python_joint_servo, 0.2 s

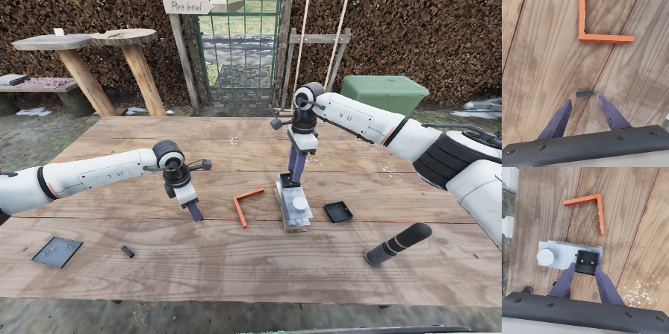R joints 79 25 -78 67 -98 98 -51, 544 -176 147, -12 -1 -99, 99 4 -12, 48. L joints 74 38 -92 94 -104 79 -4, 470 183 52, 0 0 -100, -87 -49 0, 66. Torso joints 382. Base. Head -3 46. Camera 150 -4 592, 69 -4 -72, -5 -100 0
right.servo_j([1.379, 0.439, -1.370, 1.171, -1.703, 1.703, -0.896])
right.gripper.move(0.048)
left.servo_j([1.285, 0.670, -1.609, 1.636, -1.809, 1.374, -0.068])
left.gripper.move(0.066)
torso.move(0.382)
base.move(0.000, 0.000, 0.000)
head.move(-0.051, 0.804)

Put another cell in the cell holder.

right.servo_j([1.373, 0.438, -1.373, 1.168, -1.706, 1.696, -0.897])
right.gripper.move(0.043)
head.move(-0.048, 0.805)
